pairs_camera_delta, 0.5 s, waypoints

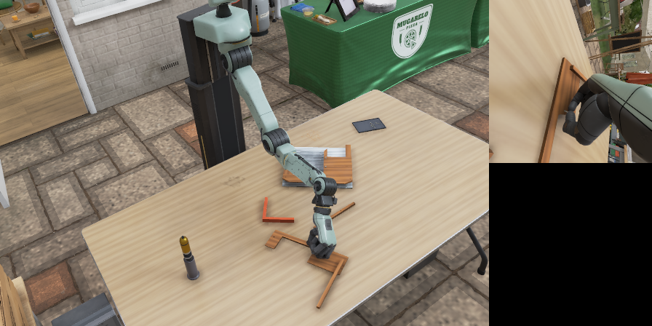R 259 343 1636, -48 76 45, 44 65 -62, 0, tips 23 46 129, 25 65 131, 8 53 81, -13 50 72. Base. Camera 1331, -10 -77 -63

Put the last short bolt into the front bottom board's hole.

position x=+3 y=-2 z=+1 rotation rx=-11.9 ry=-9.8 rz=+5.7 thumb thumb_x=+0 thumb_y=+3 thumb_z=-1 index index_x=+1 index_y=-3 index_z=-2 middle middle_x=+0 middle_y=+0 middle_z=+1 ring ring_x=+0 ring_y=+0 ring_z=+0 | base forward=+0 left=+0 turn_left=+0.0
